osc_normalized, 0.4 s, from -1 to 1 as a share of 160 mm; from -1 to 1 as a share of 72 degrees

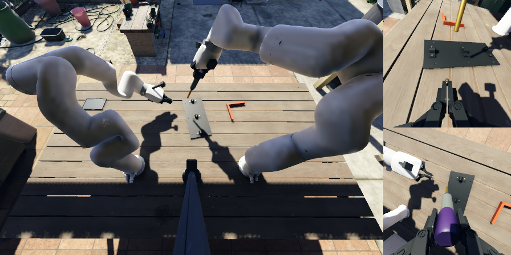R 456 -37 310, 5 33 -94, 38 -88 -29, 34. L 467 155 82, -7 -83 -55, -98 -4 19, 2. Camera -97 0 788, 46 0 -89, 0 -100 0

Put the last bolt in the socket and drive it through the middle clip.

[0.000, 0.000, 0.000, 0.000, 0.000, 0.000, 1.00, -0.020, -0.381, 0.066, -0.051, -0.122, -0.081, 1.00]
